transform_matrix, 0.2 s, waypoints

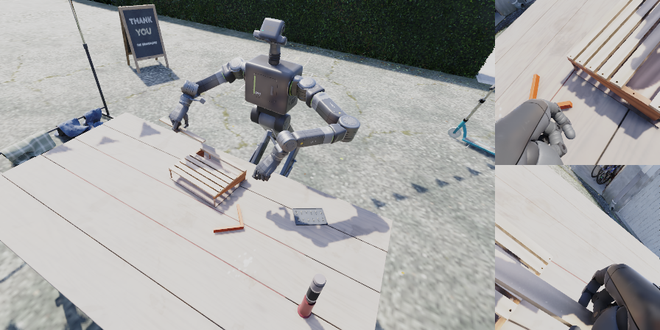R 516 -230 191, -1 -1 -100, 100 0 -1, 12, tips 16 28 107, 18 65 107, 6 45 63, -10 43 56, -22 42 51. L 481 268 127, -25 -8 -97, -91 37 20, 21, tips 16 -21 107, 17 -72 108, 6 -44 74, -10 -40 66, -21 -39 60. Base. Camera 1281 682 948, -64 -41 -65, -57 82 5
right matrix: -0.001 1.000 -0.007 0.516 1.000 0.001 -0.007 -0.230 -0.007 -0.007 -1.000 0.191; gripper: 0.012; thumb: 0.016 0.028 0.107; index: 0.018 0.065 0.107; middle: 0.006 0.045 0.063; ring: -0.010 0.043 0.056; little: -0.022 0.042 0.051
left matrix: -0.342 -0.907 -0.247 0.481 -0.926 0.370 -0.076 0.268 0.161 0.203 -0.966 0.127; gripper: 0.021; thumb: 0.016 -0.021 0.107; index: 0.017 -0.072 0.108; middle: 0.006 -0.044 0.074; ring: -0.010 -0.040 0.066; little: -0.021 -0.039 0.060
base: 0.000 0.000 0.000

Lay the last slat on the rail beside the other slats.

right matrix: -0.001 1.000 -0.006 0.516 1.000 0.001 -0.008 -0.230 -0.008 -0.006 -1.000 0.191; gripper: 0.000; thumb: 0.017 0.033 0.105; index: 0.019 0.059 0.104; middle: 0.006 0.044 0.063; ring: -0.010 0.042 0.056; little: -0.021 0.042 0.051
left matrix: -0.342 -0.907 -0.246 0.481 -0.926 0.369 -0.076 0.268 0.160 0.202 -0.966 0.128; gripper: 0.022; thumb: 0.016 -0.022 0.107; index: 0.016 -0.072 0.108
